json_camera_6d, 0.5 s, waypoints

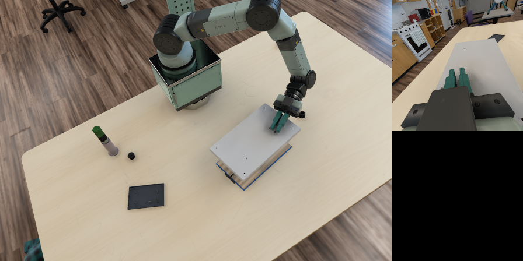R 300 -11 1073, -51 85 -14, -80 -41 44, 12. Camera 1084, -13 -54 -83
{"arm": {"position": [0.300, -0.011, 1.073], "rotation": [-0.315, -0.334, -0.888, -0.802, -0.406, 0.438], "gripper": 0.012}}

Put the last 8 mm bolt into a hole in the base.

{"arm": {"position": [0.231, -0.006, 0.999], "rotation": [-0.321, -0.189, -0.928, -0.781, -0.501, 0.372], "gripper": 0.012}}
